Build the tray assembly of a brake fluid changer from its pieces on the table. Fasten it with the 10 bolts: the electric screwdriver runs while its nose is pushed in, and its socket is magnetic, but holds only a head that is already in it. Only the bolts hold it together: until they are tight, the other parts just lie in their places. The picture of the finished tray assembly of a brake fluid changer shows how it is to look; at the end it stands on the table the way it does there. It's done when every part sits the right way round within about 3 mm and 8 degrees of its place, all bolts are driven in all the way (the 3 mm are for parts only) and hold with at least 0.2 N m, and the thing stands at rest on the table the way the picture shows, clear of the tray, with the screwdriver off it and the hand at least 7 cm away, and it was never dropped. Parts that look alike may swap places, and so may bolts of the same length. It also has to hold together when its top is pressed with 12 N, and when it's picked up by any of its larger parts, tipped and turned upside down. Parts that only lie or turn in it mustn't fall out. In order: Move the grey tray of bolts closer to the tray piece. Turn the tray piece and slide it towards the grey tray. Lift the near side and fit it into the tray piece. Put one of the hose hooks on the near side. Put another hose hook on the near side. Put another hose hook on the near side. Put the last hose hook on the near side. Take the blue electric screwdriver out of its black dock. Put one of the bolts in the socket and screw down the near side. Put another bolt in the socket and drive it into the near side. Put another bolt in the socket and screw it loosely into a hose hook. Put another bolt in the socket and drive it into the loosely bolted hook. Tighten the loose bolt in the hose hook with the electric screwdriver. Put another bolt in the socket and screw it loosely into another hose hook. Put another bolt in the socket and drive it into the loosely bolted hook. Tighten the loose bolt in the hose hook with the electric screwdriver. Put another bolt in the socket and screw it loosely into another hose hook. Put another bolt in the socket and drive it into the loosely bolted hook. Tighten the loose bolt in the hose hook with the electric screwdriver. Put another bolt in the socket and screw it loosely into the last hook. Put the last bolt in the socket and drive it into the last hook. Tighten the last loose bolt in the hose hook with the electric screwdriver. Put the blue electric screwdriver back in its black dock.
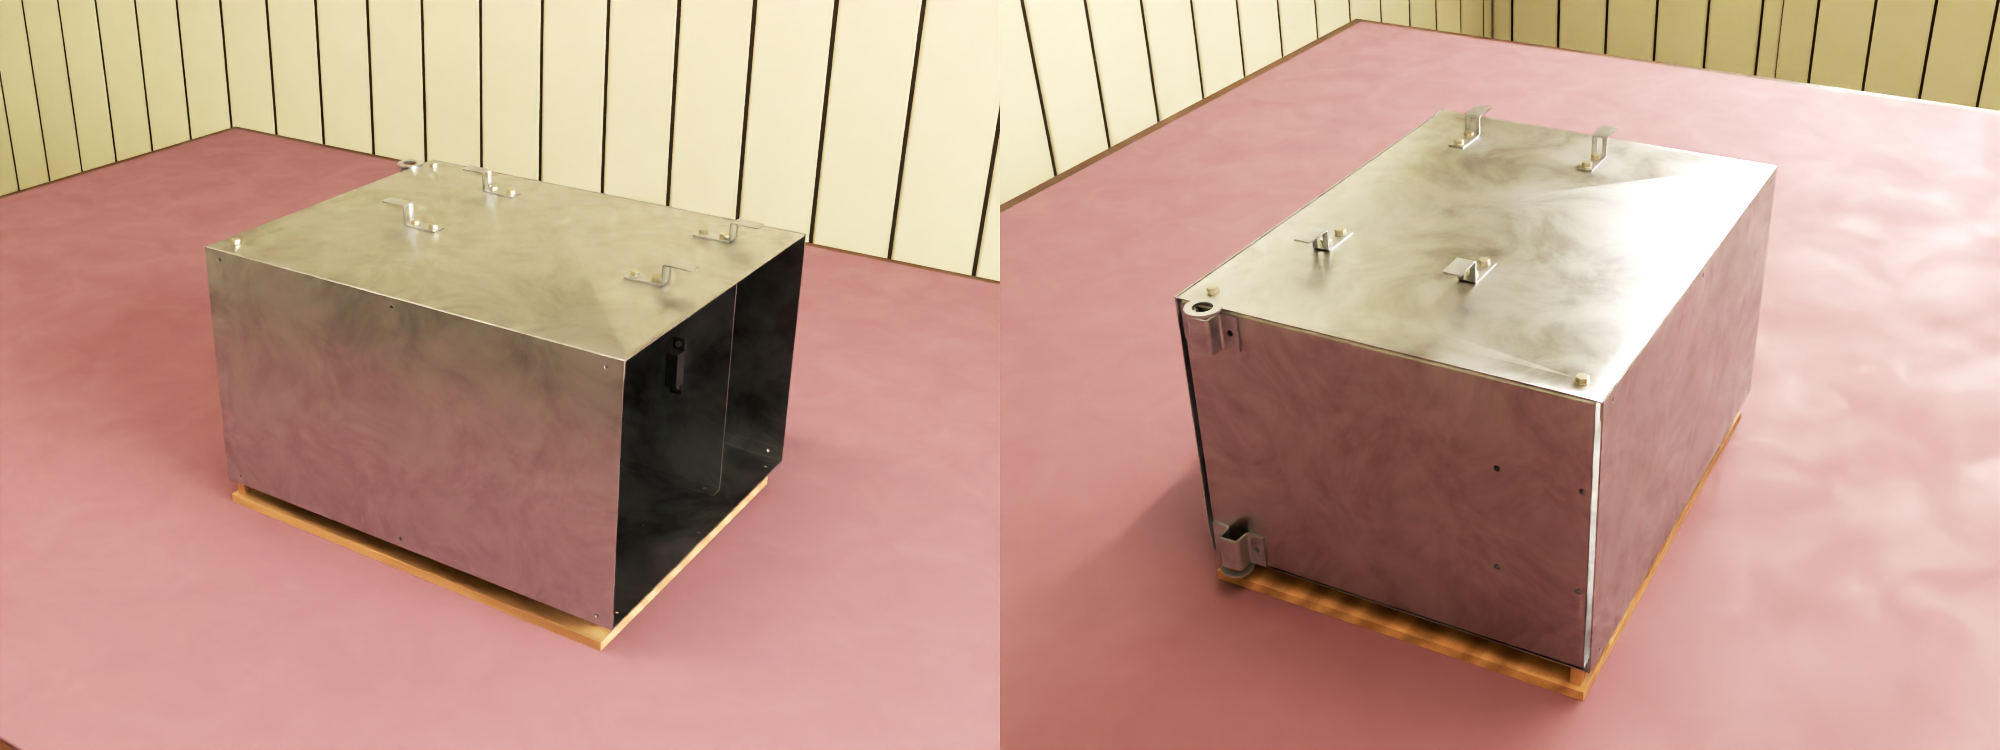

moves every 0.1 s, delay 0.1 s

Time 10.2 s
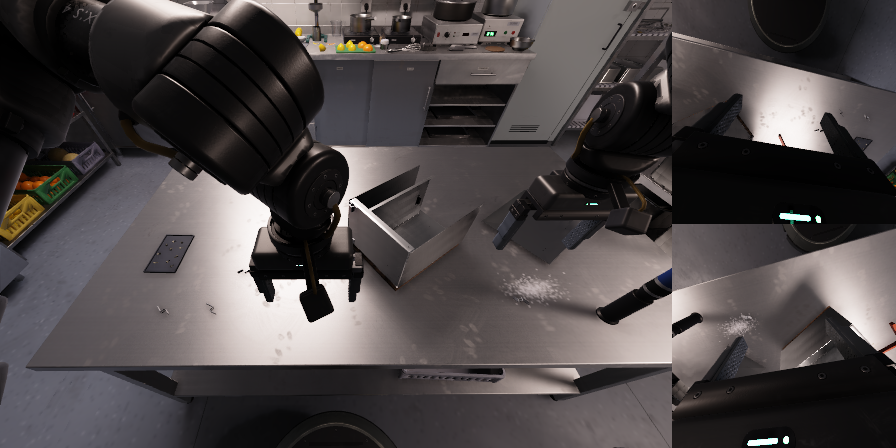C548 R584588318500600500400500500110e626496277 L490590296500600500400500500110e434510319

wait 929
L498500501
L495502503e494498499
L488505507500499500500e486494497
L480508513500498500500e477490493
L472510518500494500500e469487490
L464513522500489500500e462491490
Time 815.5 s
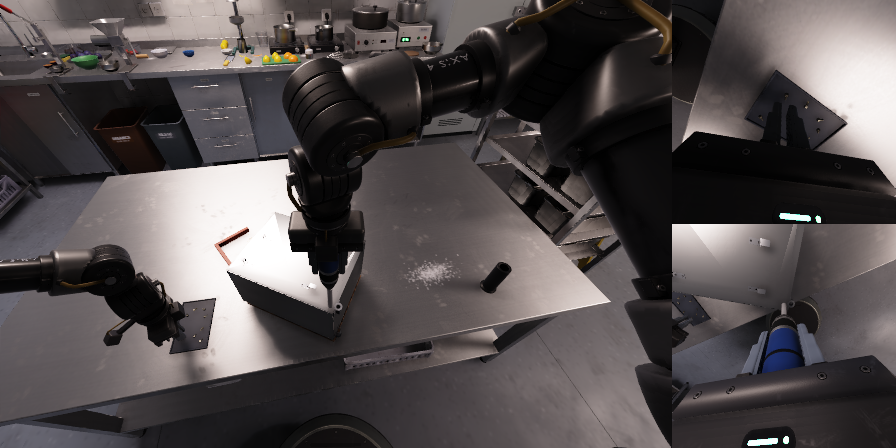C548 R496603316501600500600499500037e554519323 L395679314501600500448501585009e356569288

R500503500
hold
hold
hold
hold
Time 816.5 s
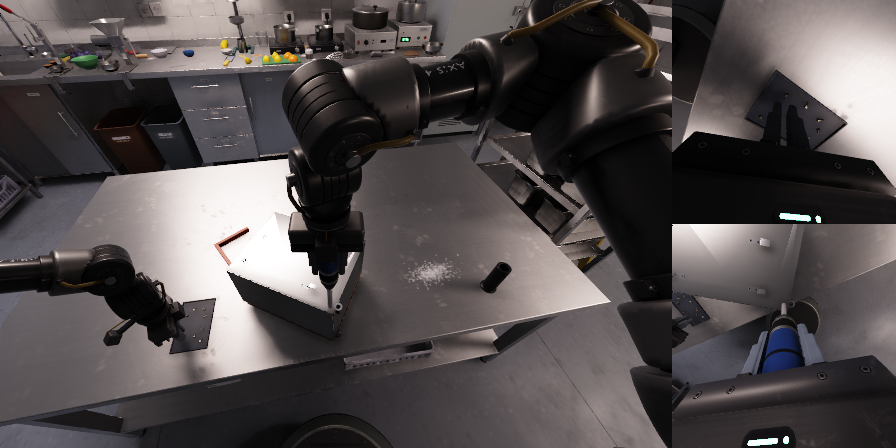C548 R496603316500600500600500500037e554522324 L395679314501600500448501585009e356569288

hold
hold
hold
hold
Re500514505
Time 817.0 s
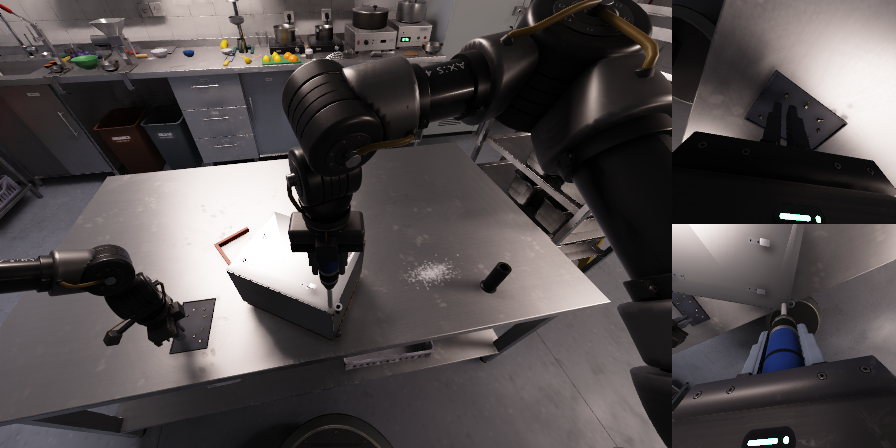C548 R496603316500600500600500500037e554522324 L395679314501600500448501585009e356569288

hold
hold
hold
hold
hold
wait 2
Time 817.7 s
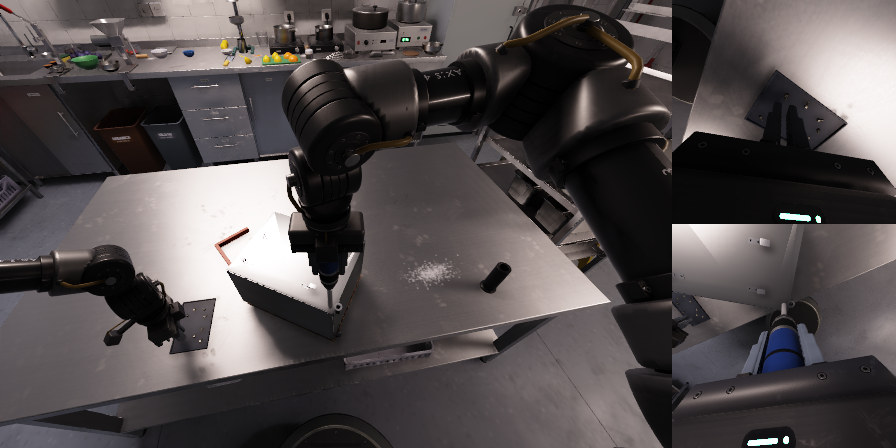C548 R496603316501600500600499500037e554525325 L395679314501600500448501585009e356569288

hold
hold
hold
hold
hold
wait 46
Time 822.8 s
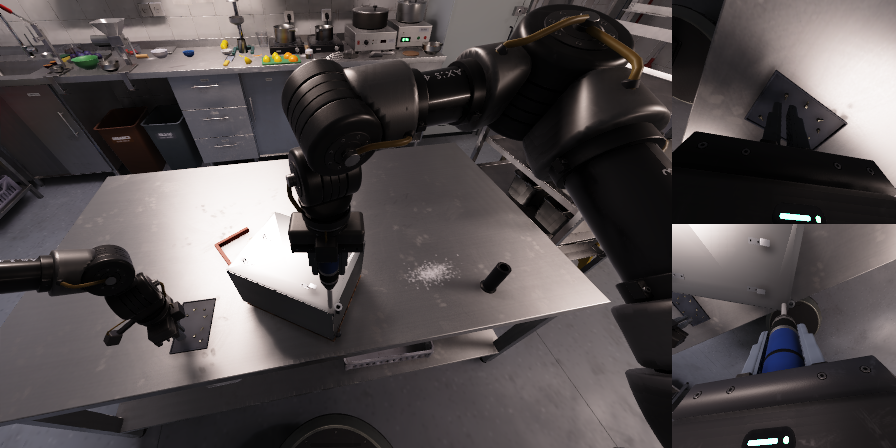C548 R496603316501600500600499500037e554525325 L395679314501600500448501585009e356569288

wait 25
R500499500 L500502500
R500494500e501490496 L500504500500499500500
R500486499e502479492 L500508500500498500500
R500477499e503469488 L499511500500498501500
R500473499e503468487 L499511499500498501500
R501478499e502475489 L500509498
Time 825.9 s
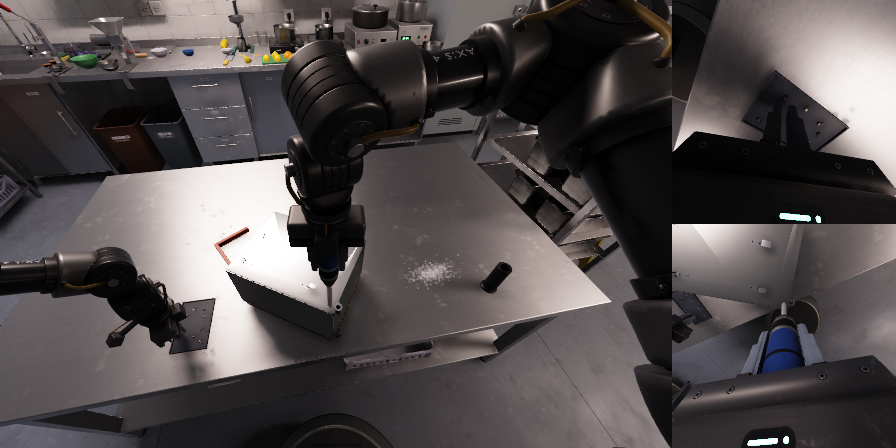C548 R496597315500600499600500500037e556514321 L395682314500600499446501584009e358571288

R501487500 L501507499
L501505500
R500498500
hold
L500500500501500500503
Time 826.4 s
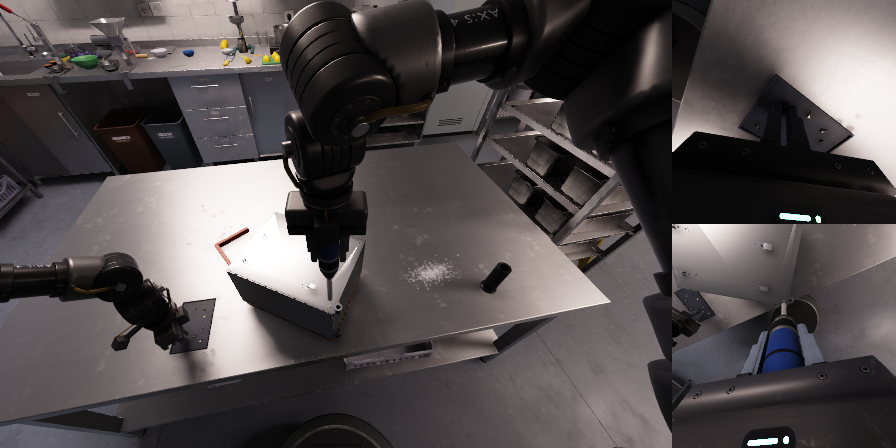C548 R496593315500600499600500500037e556511319 L395685313500600499445501584009e358573289

L500500500500500500503
L500500500500500500503
L500500500500500500503
L500500500500500500503
L500500499500500500503
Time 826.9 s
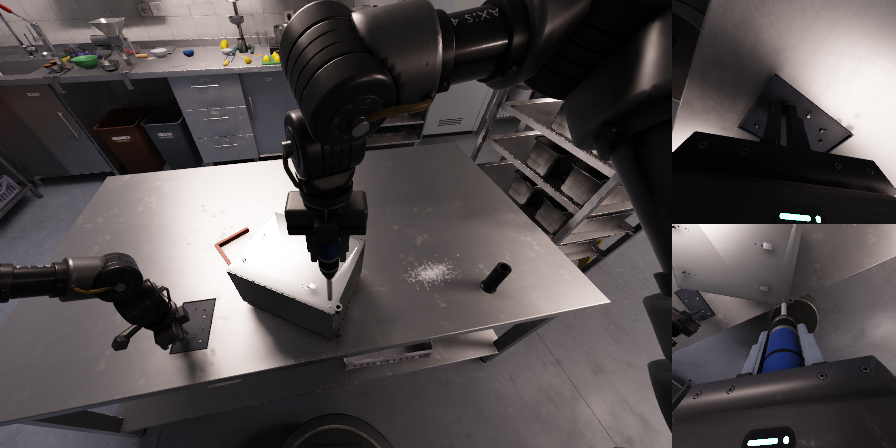C548 R496593315500600499600500500037e556511319 L395685314500600500445500584009e358573289

R500499500 L500500500500500500495
hold
hold
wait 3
L500500499500500500495
hold
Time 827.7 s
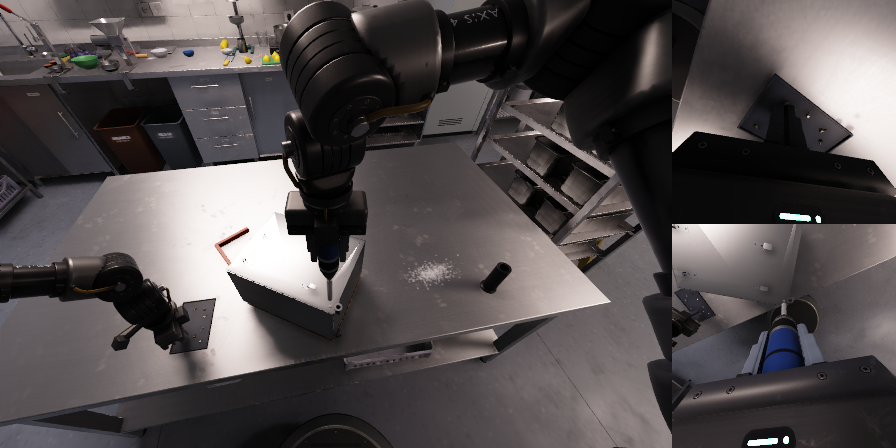C548 R496593315500600499600500500037e556511319 L395685314500600500445500584004e358573289

hold
hold
hold
hold
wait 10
R501498500e500495497 L501497500
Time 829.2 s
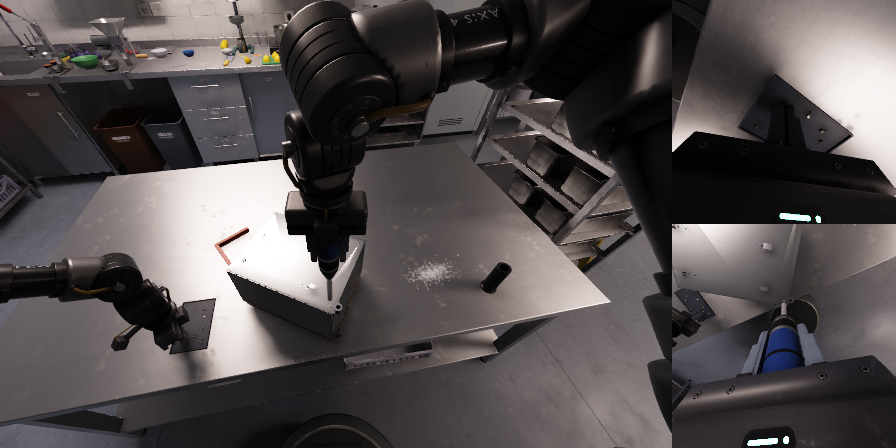C548 R496593315500600499600500500037e556511319 L395685314500600500445500584002e358573289

R501497501e500491495 L502492500
R501495502 L503483501501502499500
R502494502e503489494 L506474502501505499500
R503493504501500502500e507488493 L510466505501511498500
R504491506e510488493 L514460507502517497500
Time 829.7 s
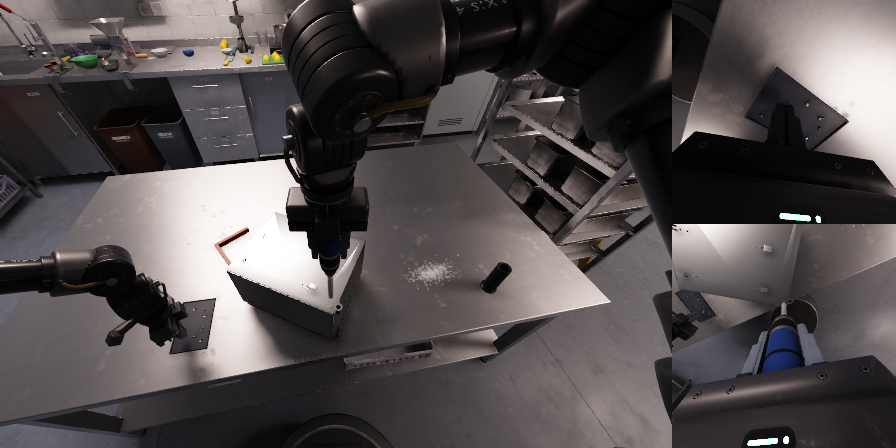C548 R497591317499600500600501500037e557506317 L397675315502600501452500588002e356567287

R505490508500500503500e513488494 L518458509504524496500
R506489509500500504500 L522458509505530495500
R507489511500500505500e520493497 L525461510506534495500
R508488514500500506500 L527464511508536494500
R508487516500500507500 L528467512509538495500
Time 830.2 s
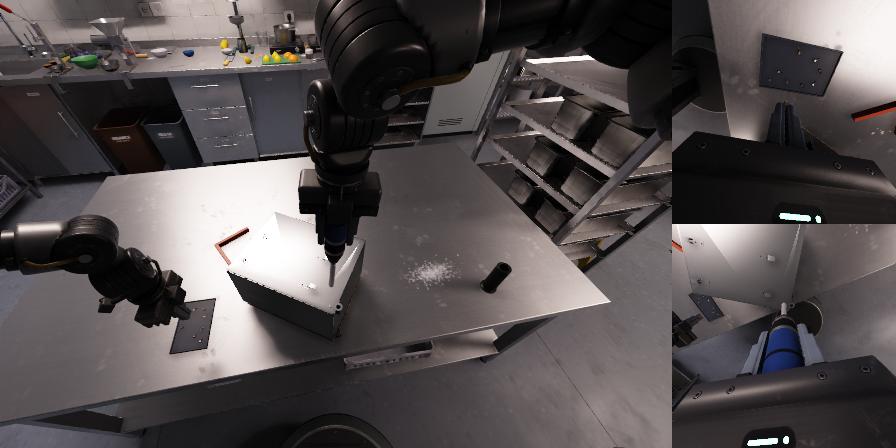C548 R499587321493600500600507500037e563503315 L407657319511599507495494600002e354559286

R509487517500500508500 L528469512511539495500
R509488516500500509500 L529470512512539496500e501487501
R508488517500500510500e530505499 L529472511513539497500
R508488518500500510500 L529472513515539497500
R509488519500500510500e529511503 L530473513516539497500
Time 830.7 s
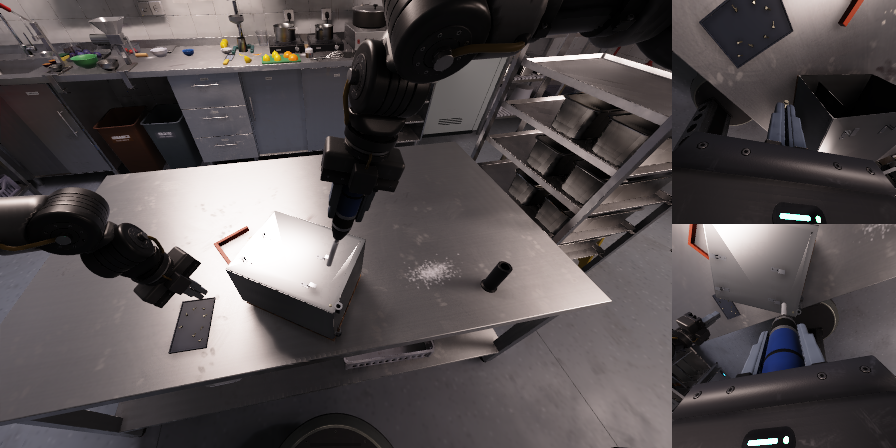C548 R503580331476597500597524500037e580505315 L422640326527595515563471572002e355551287

R509492519500500510500 L529477512517538498500
R508492520501500510500 L530477513518537499500
R508493520500500509500 L530478513520537500500
R507494518500500508500 L531478514521537501500
R506495518500500508500 L532479514522536501500
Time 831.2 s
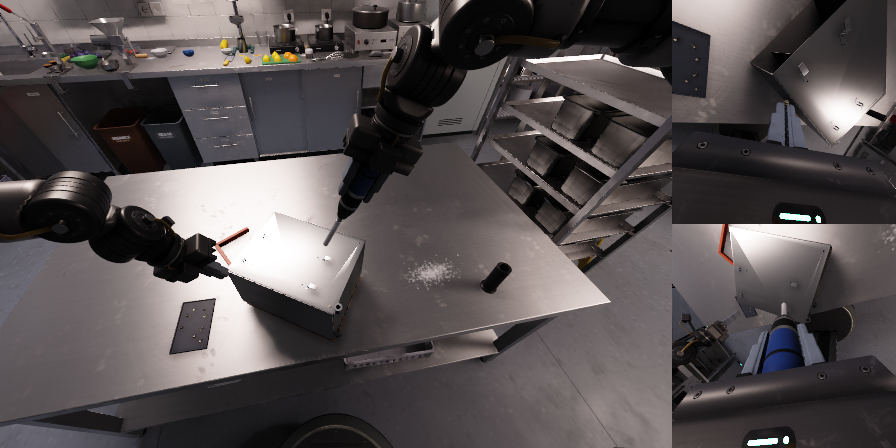C548 R508577341461592499592539501037e592512315 L437629332540589523590457507002e357549290

R505496517500500507500 L532479514523536501500
R505498516500500506500 L533480514524535502500e509496511
R504500513500500505500 L534481514525533503500
R503500511501501504500 L537482514525532503500
R502500509501501503500 L539483515525530503500
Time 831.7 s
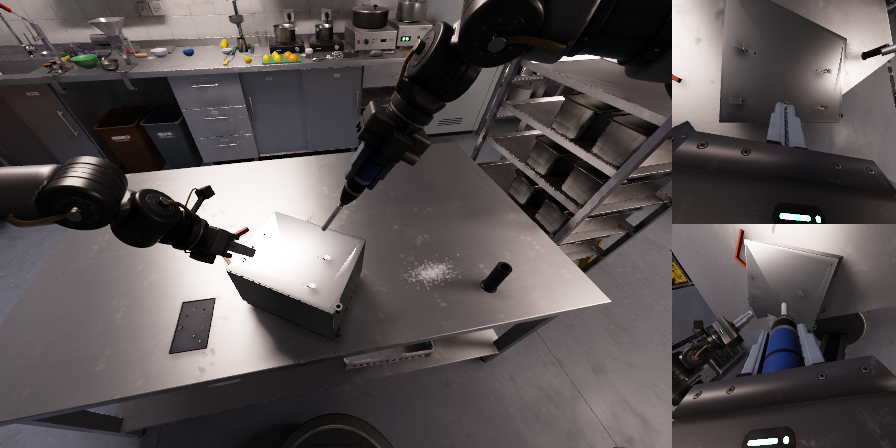C548 R510576348453588499588547500037e597516315 L453619339552580530578470445002e361547295

R501501506500500502500 L540485516525529504500
R500502505 L541487517525527504500
R500501503 L542492517523523504500e524503523
R500501502e500499500 L541497516520519503500
R500500500 L537504513515514503500
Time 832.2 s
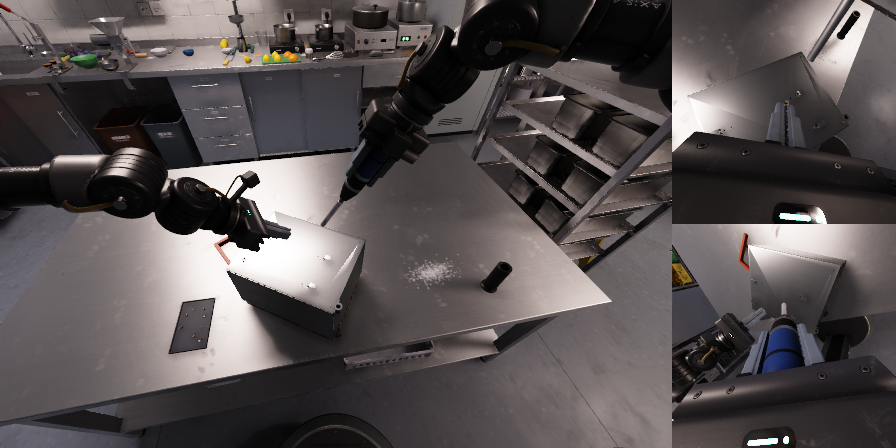C548 R510577351451587500587549500037e598518316 L476613348563570535541508409002e374548308

L531508510511510502500
R500500499 L522511507506505501500
R499499500 L514509504503502500500
R499499500500500501500 L508506502
L505504501
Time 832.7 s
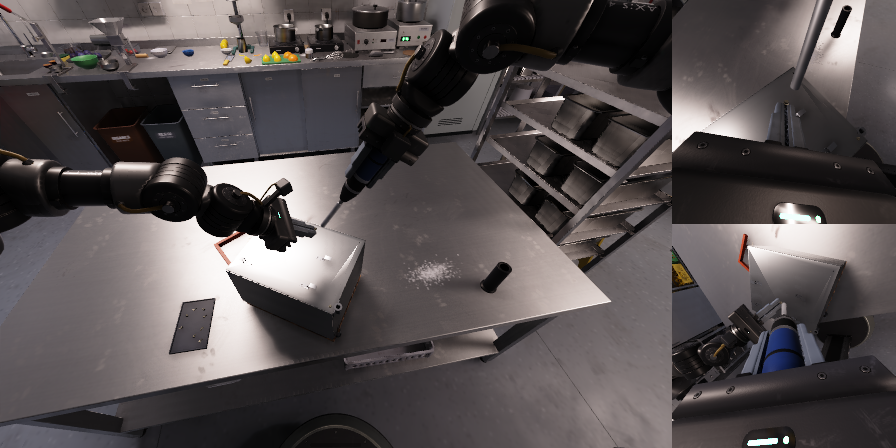C548 R510578351451587500587549500037e597518316 L486618352565567536532519407002e382554314

hold
L501501500
hold
hold
hold
hold
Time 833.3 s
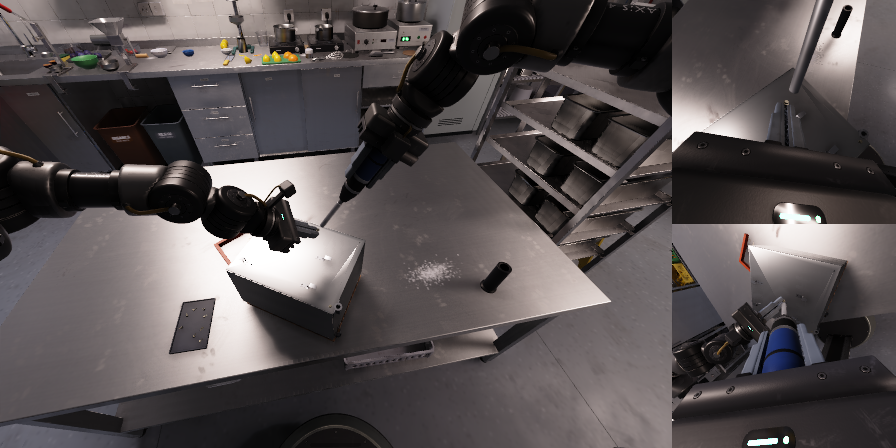C548 R510578351450587500587550500037e598518316 L487619352565567536532519407002e383554315

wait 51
R499500500
R499502502
R498504502
R497506502
R496506501
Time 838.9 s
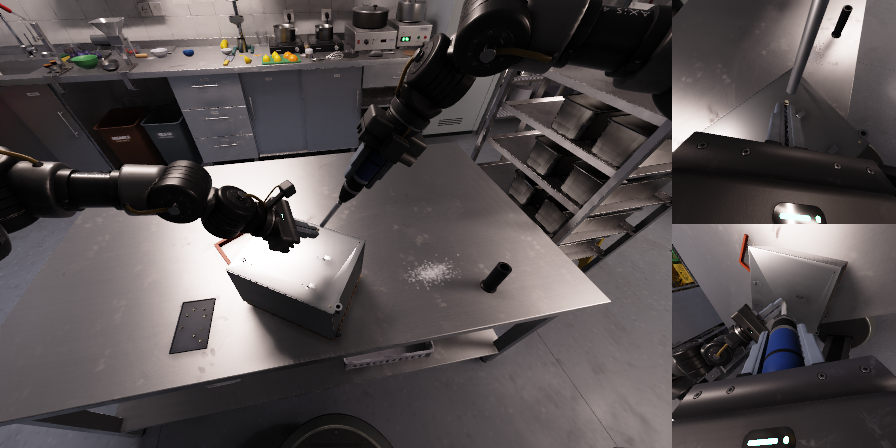C548 R509580352450587500587550500037e597519317 L487618352565567536532519407002e383554315

R495506500
R496505499 L500498499
R497505499
R497505499
R497505499
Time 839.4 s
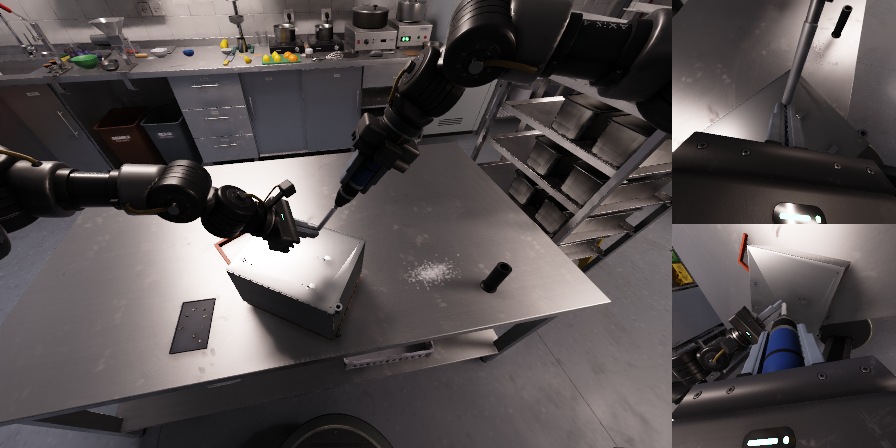C548 R507583352450587500587550500037e596522319 L487618352564568536532519407002e383554315

R497505500
R497504500 L502497500
hold
hold
hold
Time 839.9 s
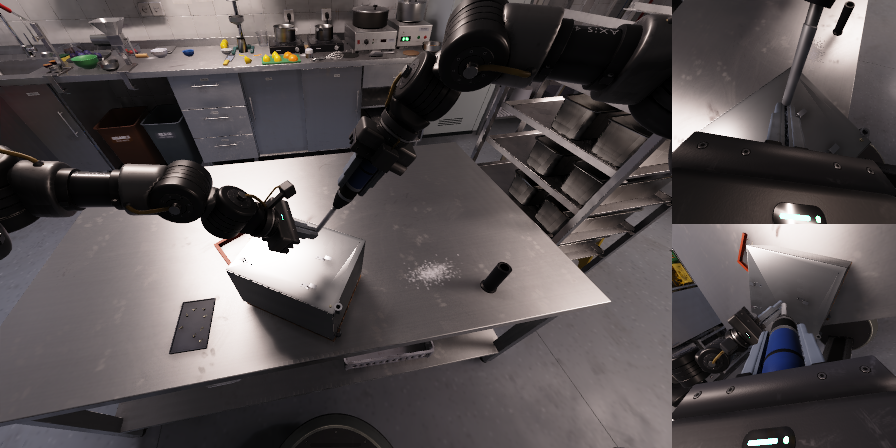C548 R506584352450587499587550500037e595522319 L486619352564568536532519407002e383554315

hold
hold
hold
hold
hold
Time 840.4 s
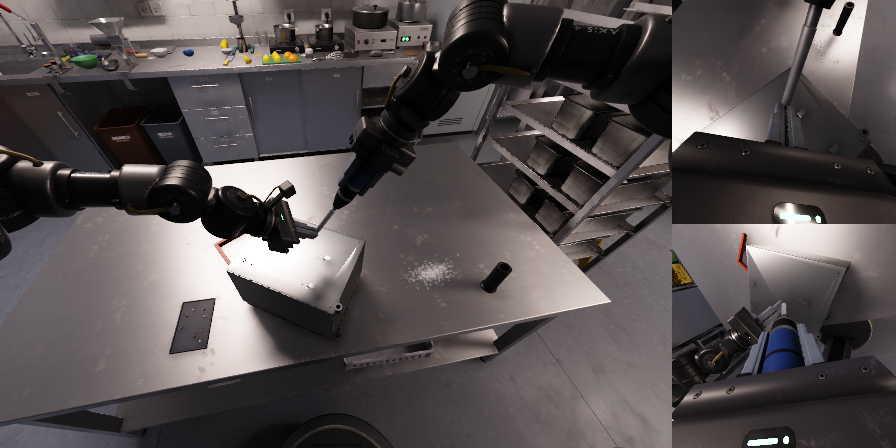C548 R506584352450587500587550500037e595522319 L486619352564568536532519407002e383554315

hold
hold
hold
hold
hold
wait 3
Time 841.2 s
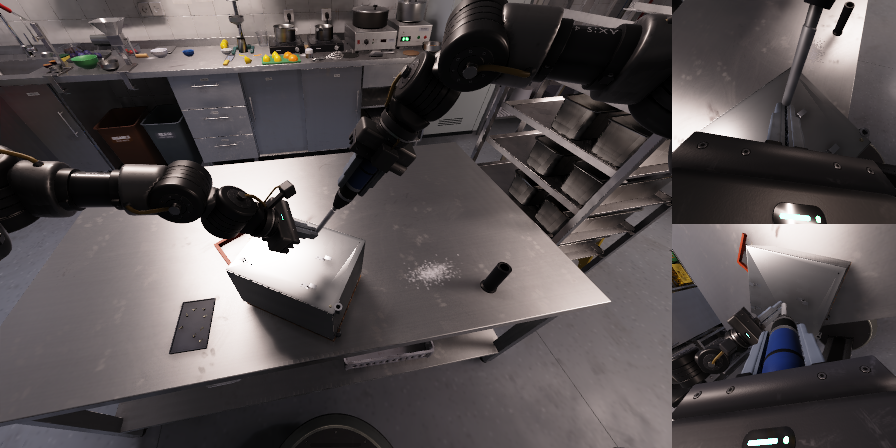C548 R506584352450587500587550500037e595522319 L486619352564568536532519407001e383554315

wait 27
L502497500500500499514
R499501499 L502497500500500499511
R499500499
L502498499
R502496499
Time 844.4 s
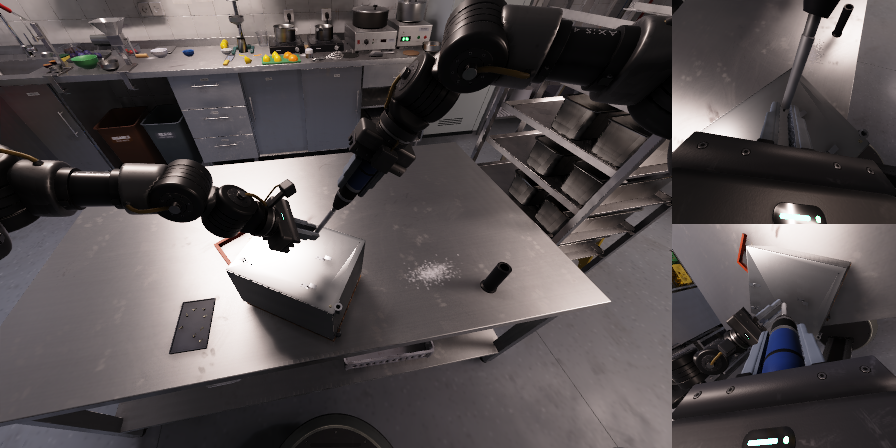C548 R506585352450587500587550500037e595522319 L487618352564568536533518407012e383554315

R502495499
R502495499
hold
R501497500
hold
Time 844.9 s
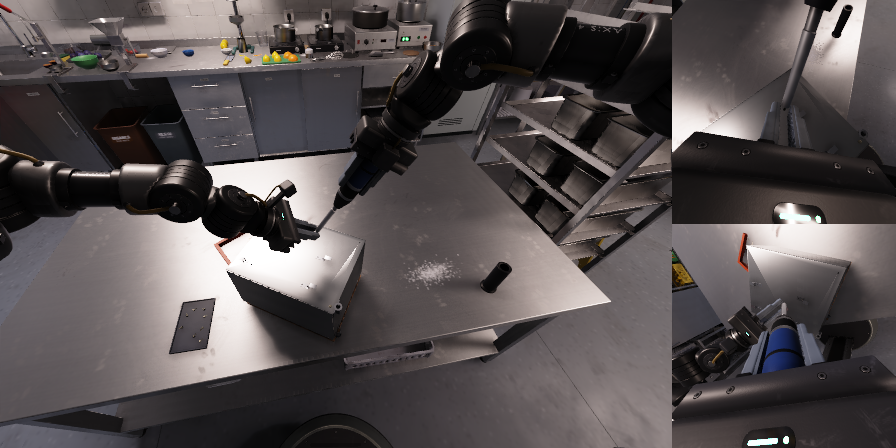C548 R507584352450587500587550500037e595522319 L487619352564568536533518407012e383554315

R501497500 L499500499
R502496499 L497503499
R505493500500500499500 L492506498
R508491503500500497500 L483510495498498499500
R510491506500500494500 L473512491495495498500
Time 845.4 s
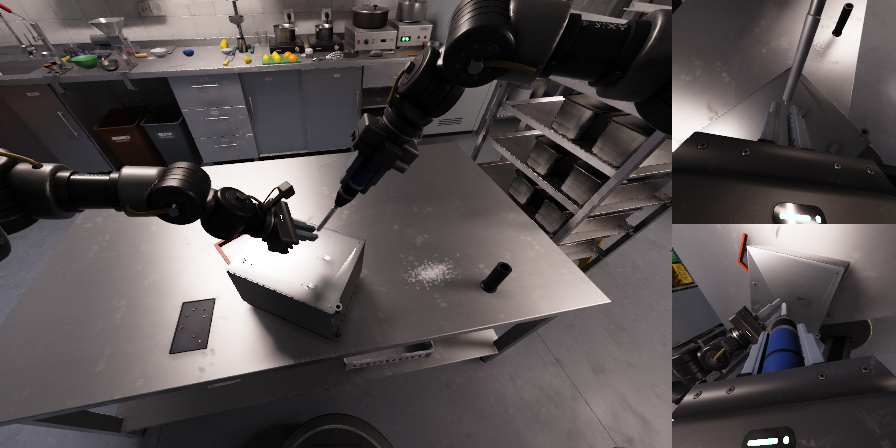C548 R508583352451587500587549500037e595521318 L485620352564568536533518407012e382555314

R510498510500500489500 L463511487489489497500
R510506513500500484500 L458507485483483495500
R508512513501500480500 L457505484477477494500e473492476
R507515512501500478500e446482502 L459504484473472493500
R507517509501500478500 L463503485471469493500e481489481
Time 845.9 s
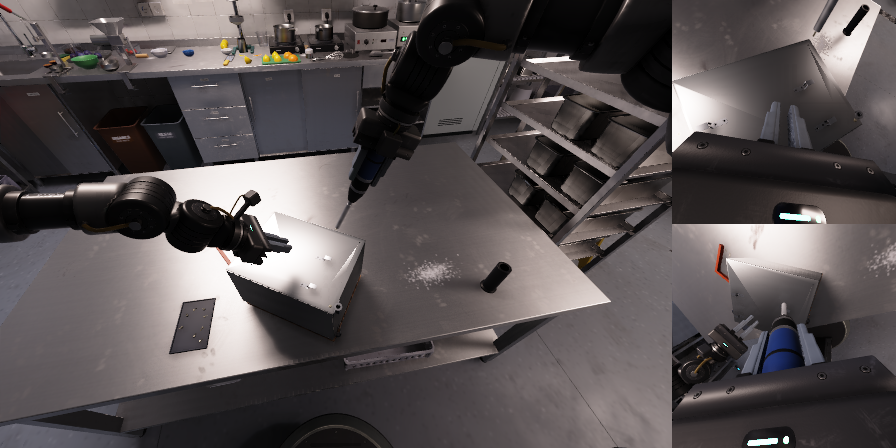C548 R513586358474597499597526501037e578512319 L466626345560572534557490419012e366557301

R507518507500500480500e449497500 L465505484471467493500
R505512505501500486500 L467501486472466494500
R504512502500500491500e474502498 L468506485472465495500e489492486
R502505501 L471503488474465495500
R502502500500500498500e492496497 L473505487475464496500
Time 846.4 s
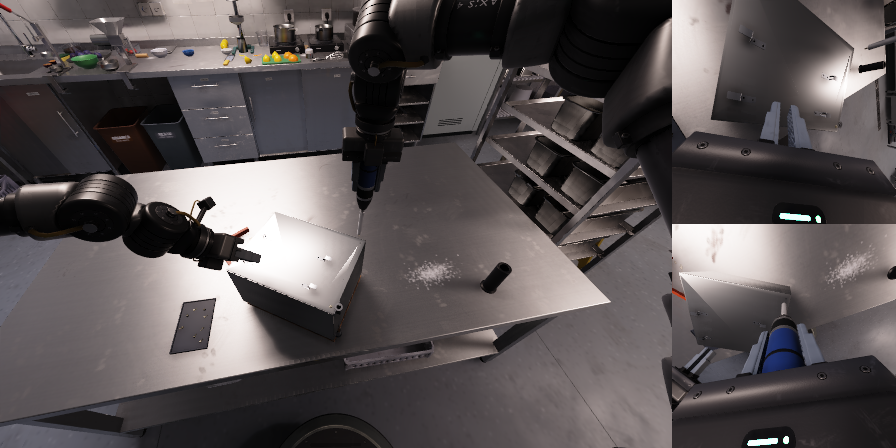C548 R516592361500600499600500501037e561510319 L449627338550582528586454478012e359552293

R501500499 L473506488476464496500
L473506488477463497500
L473508488478462497500
R500499500 L473509488478461498500e496495493
Re500499500 L474511488479460498500
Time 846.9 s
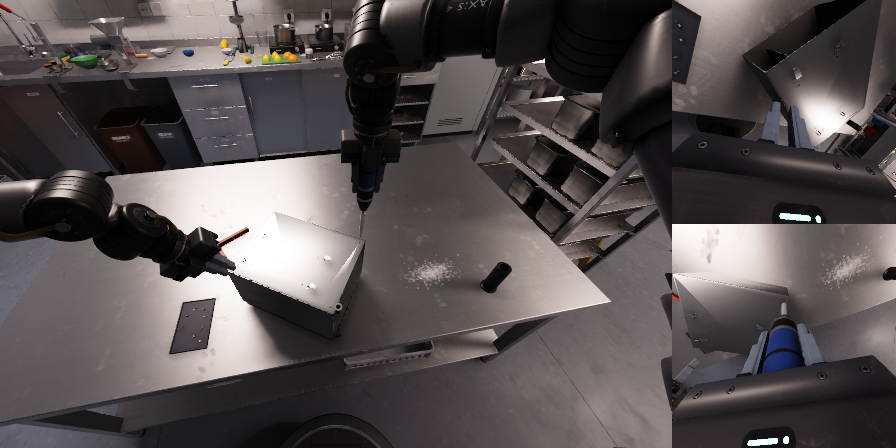C548 R516593361500600500600500501037e560510319 L435630332539589522573455552012e355551288

L475511489480459499500
L475512489482458500500
L475515488482458500500
L476516489484459500500
L477518489485459501500
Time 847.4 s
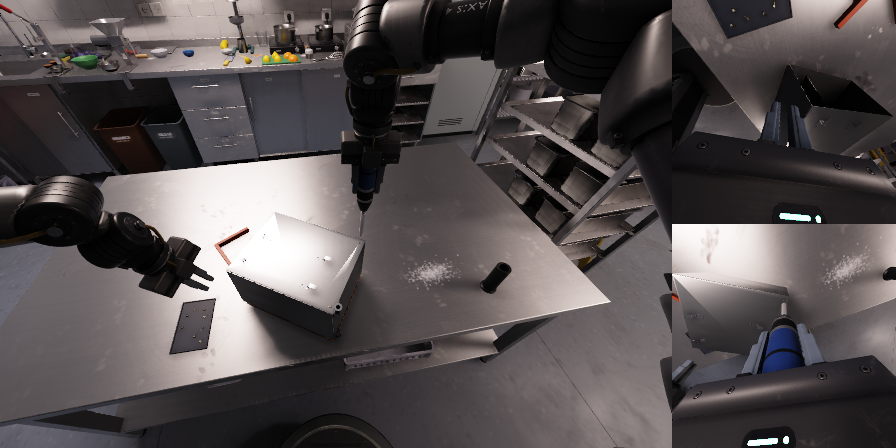C548 R516593361500600500600500501037e560510319 L423636327528595516522477595012e354551286

L478520490486458502500
L479521490487458503500
L480524491488458503500
L481527491490457504500e504509506
L482531492491457504500
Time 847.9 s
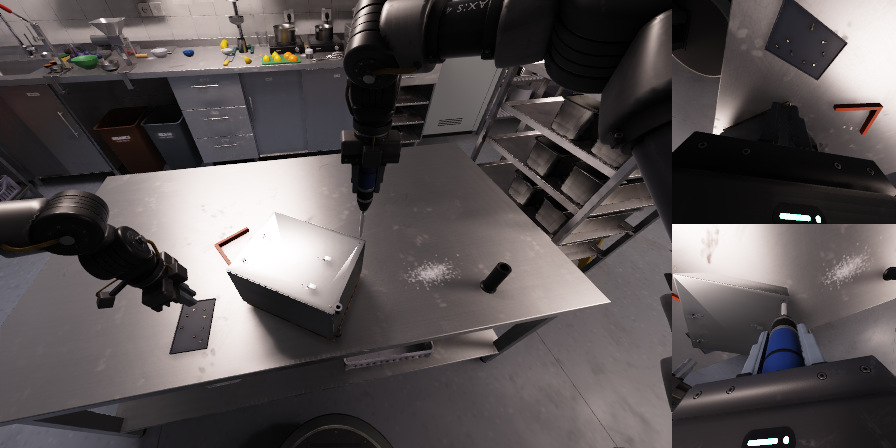C548 R516593361500600500600500501037e560509319 L411648322515599508445502584012e354556286

L483533493492457505500
L485537493493458505500
L488539494495462505500e509519511
L491540495496470504500
L493536497498479503500
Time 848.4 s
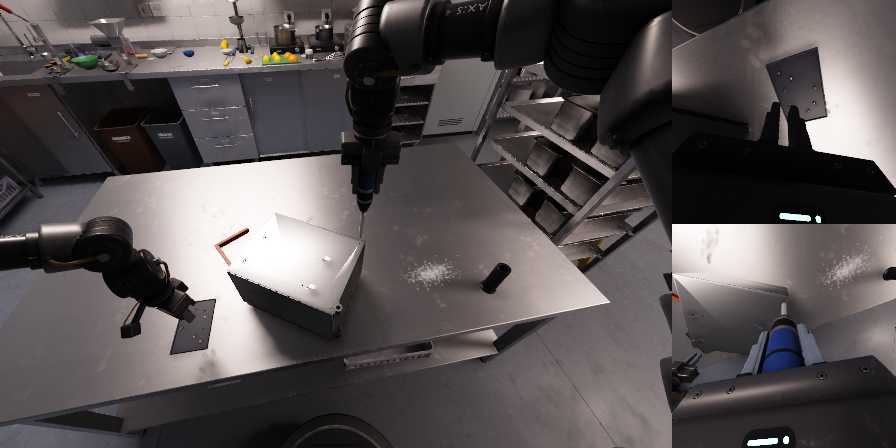C548 R516593361500600500600500501037e560510319 L404665319504600502405503532012e357563290

L496528498499489502500
L498520498500496501500
L500511499
L500506499
L500502499500500500500
